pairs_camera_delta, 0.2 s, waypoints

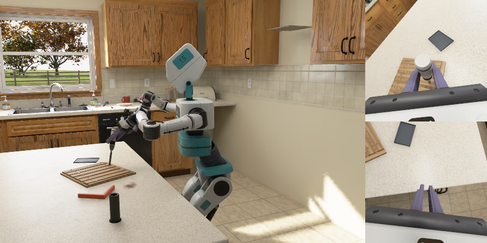R -333 57 2310, -40 91 10, -12 -16 98, 14. L -438 122 1975, -72 66 19, 38 15 91, 32. Base. Camera 594, -1 -99 -16

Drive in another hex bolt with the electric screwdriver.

R: position x=+0 y=+0 z=+0 | L: position x=-18 y=-11 z=-11 rotation rx=+7.9 ry=+0.3 rz=-3.2 grip=-32 | base forward=+0 left=+0 turn_left=+0.0
